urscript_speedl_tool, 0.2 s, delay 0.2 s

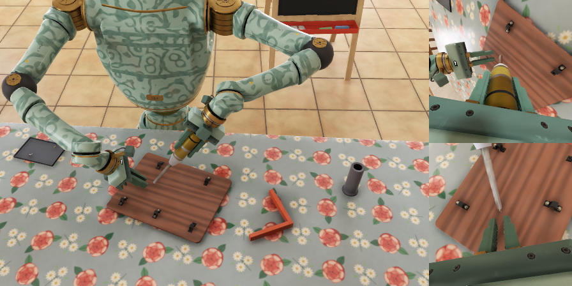R -228 968 803, 59 79 16, 27 -2 -96, 13. L -96 863 836, -62 76 -19, 78 61 -14, 37. Base. Camera 1012, -1 71 71, 100 1 0

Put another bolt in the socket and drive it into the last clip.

speedl(in_tool([-0.052, -0.092, -0.116, 0.07, -0.20, -1.32]), a=5) # right
rq_move(233) # right
speedl(in_tool([-0.030, 0.015, -0.092, -0.79, 0.28, 0.02]), a=5) # left
rq_move(193) # left
set_base([0.000, 0.000, 0.00])
